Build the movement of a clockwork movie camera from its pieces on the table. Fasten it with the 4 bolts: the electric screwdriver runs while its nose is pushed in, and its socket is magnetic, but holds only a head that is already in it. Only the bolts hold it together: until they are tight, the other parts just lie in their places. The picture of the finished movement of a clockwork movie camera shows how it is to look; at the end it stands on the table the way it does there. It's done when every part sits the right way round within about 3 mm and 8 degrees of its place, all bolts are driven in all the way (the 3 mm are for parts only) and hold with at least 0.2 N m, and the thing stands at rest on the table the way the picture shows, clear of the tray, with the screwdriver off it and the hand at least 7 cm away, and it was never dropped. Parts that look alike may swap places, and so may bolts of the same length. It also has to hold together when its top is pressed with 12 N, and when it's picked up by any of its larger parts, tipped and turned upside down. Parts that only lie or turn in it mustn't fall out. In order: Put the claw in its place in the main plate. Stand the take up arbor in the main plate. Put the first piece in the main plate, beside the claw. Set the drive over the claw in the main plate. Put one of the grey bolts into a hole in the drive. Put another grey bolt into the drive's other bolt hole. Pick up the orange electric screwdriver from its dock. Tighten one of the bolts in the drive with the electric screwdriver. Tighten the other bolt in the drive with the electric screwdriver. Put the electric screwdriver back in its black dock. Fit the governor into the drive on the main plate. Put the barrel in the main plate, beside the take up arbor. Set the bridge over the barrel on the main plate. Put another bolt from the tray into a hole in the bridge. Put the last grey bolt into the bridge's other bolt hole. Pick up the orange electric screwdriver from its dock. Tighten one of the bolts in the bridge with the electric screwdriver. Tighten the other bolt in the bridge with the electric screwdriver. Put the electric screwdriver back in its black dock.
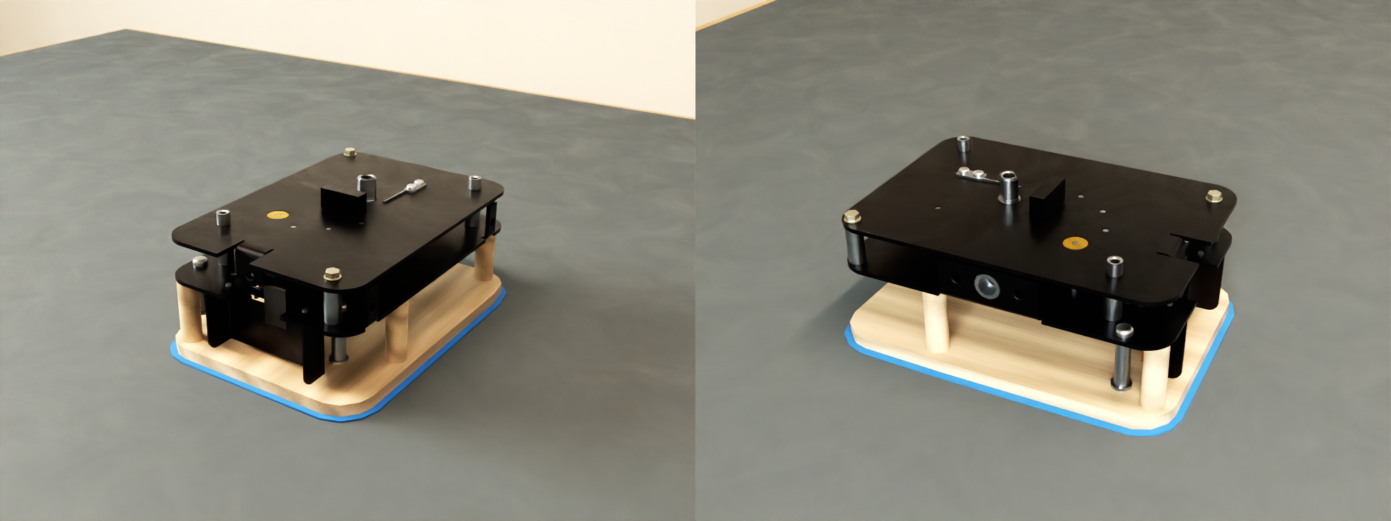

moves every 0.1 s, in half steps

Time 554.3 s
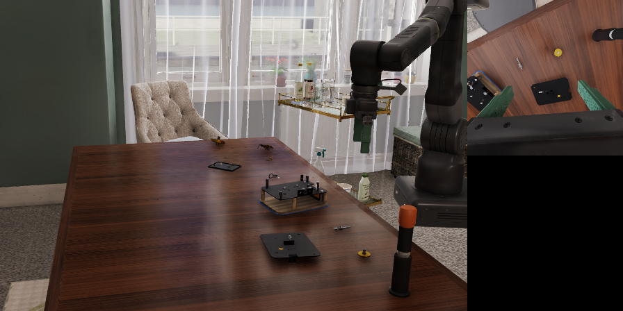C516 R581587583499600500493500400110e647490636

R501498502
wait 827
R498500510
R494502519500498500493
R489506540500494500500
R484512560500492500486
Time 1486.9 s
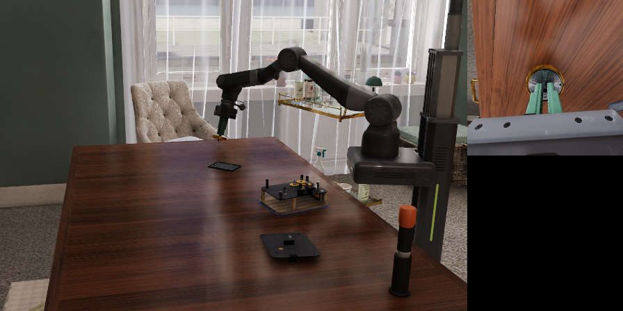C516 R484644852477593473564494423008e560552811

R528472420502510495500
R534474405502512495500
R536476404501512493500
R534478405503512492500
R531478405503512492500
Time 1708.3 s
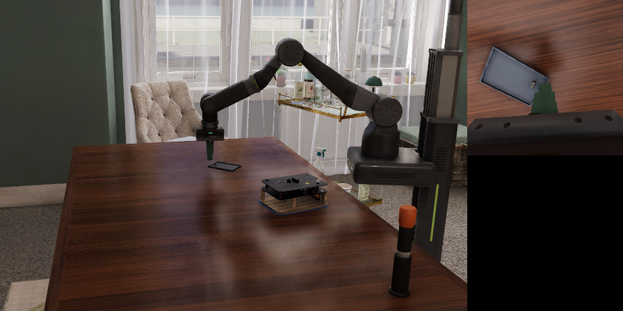C516 R475651769500600500401500487000e551540755

hold
R500496500
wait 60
R503498501500500500514
R504498500500506500507
R507496501503516501518
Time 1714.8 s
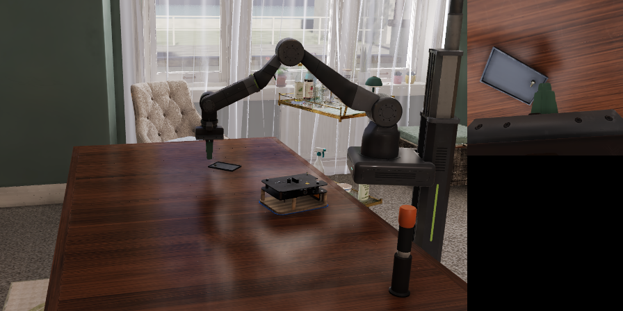C516 R475650769500600500401500489000e551540755

R511492499503528501500
R514490497502540499528
R520492499502546499500
R520494499503548501503
R517500498503540501500
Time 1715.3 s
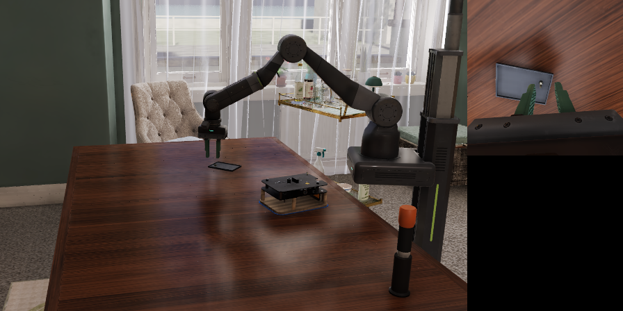C516 R479648769500600502403500526032e553536754

R512508498502528499500
R506510499502514499500
R503508501500504500500
R501504502
hold
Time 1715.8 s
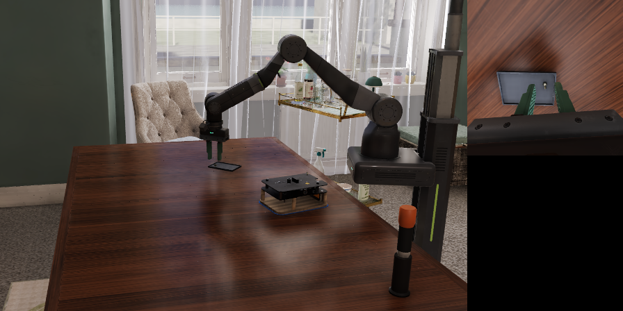C516 R480651769501600503408500539032e553537754

hold
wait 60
R502500499500502500490
R502504499
R501506497500500500481
R502508499
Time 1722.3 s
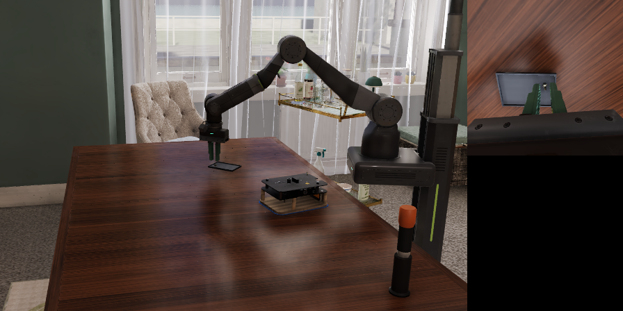C516 R480652768501600503408500539013e553538754

R502510499
R502514499
R501516497
R502518499
R503516501
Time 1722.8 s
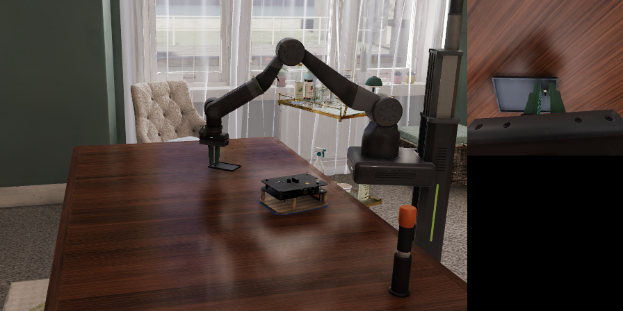C516 R480656768501600503408500539013e551540753

R503510501
R502504499
hold
hold
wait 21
R503500501
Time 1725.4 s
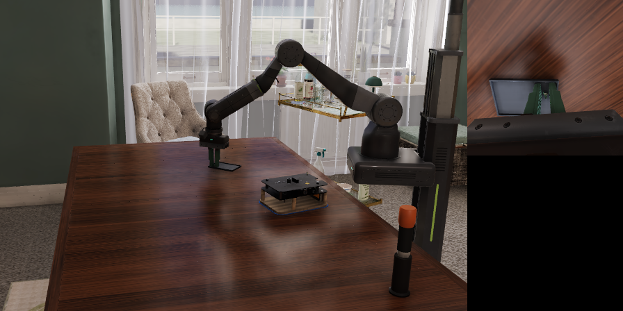C516 R480658768501600503408500539013e551541753

R504500503
R504500503
hold
R503500501500500500487
hold
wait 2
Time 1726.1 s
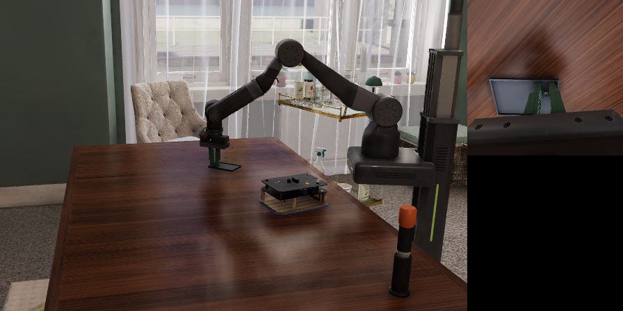C516 R480658768501600503408500539010e551541754

hold
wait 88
R501498502
R501494502
R501486502501498502500
R502478499501496502500
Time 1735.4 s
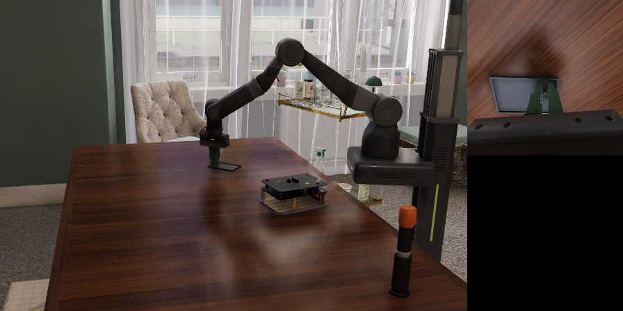C516 R480656769500600503408499538009e551540754

R506472490503488501500
R513472477506478503500
R519474463507466505500
R522476452510454506500
R524478447514448506500
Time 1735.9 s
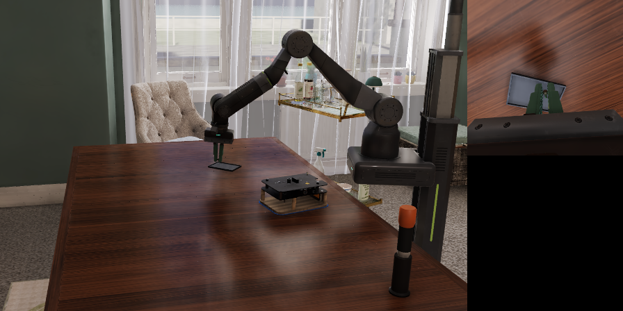C516 R484649759494599510401494508009e557532748

R523478445516446505500
R524478447516446505500
R525480449518446504500
R526482446519446501500
R529486444521446500500
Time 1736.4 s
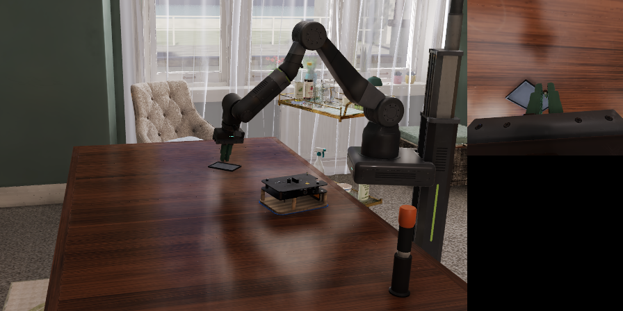C516 R491644744483596521411494455009e565524736

R529486444522446500500
R528488445523448497500
R524486447523448497500
R524484447525448496500
R528484445527450495500
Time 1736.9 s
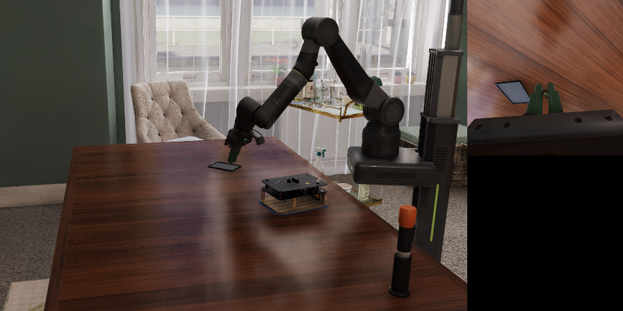C516 R498640728472590532444512418009e573520725

R528488445528450492500
R527488448528452492500
R526486450529452491500
R524484451531452490500
R523484449532454488500
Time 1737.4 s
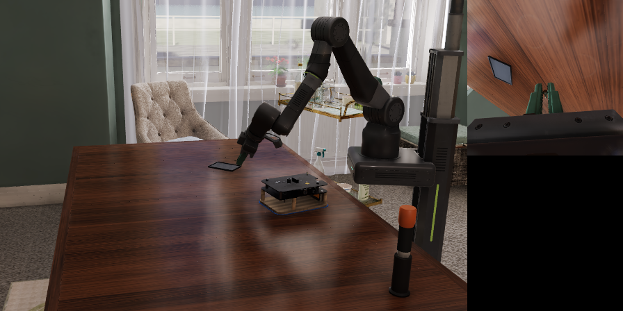C516 R505637713462582542489541409009e580519714

R526484450534456487500
R526486450534456487500
R528490449534456487500
R527494448536458486500
R528494447536460483500
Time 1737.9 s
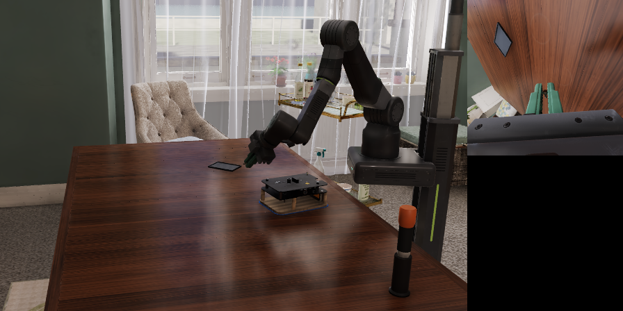C516 R512635698453572551531567432009e586522703

R529492444538462482500
R530492446540462481500
R527492448540464481500
R525492449540464481500
R526494446542466480500
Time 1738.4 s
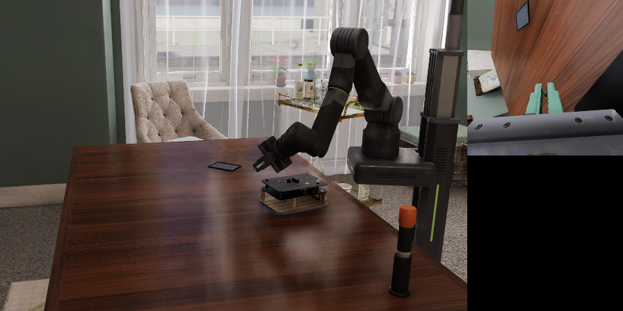C516 R519633683446561558561576478009e592527691

R528492445543468479500
R524490447542470478500
R522488448542470478500
R524490447544472477500
R525494444546474476500
